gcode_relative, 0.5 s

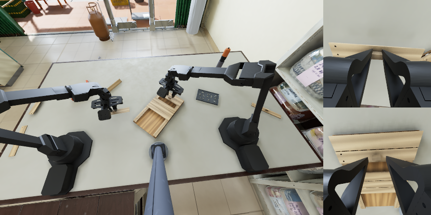R 335 -105 51, -2 1 -100, -67 -74 1, 34. L 249 243 67, 1 1 -100, 12 -99 -1, 17. Head -6 60. Camera -94 -7 652, 50 -5 -87, -10 -100 0

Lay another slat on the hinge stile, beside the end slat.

T1 G91 G1 X-13.5 Y-66.6 Z10.5 A0.3 B-0.4 C8.4 S33.1
T2 G91 G1 X-18.9 Y-107.7 Z3.8 A0.6 B0.6 C-26.0 S12.6
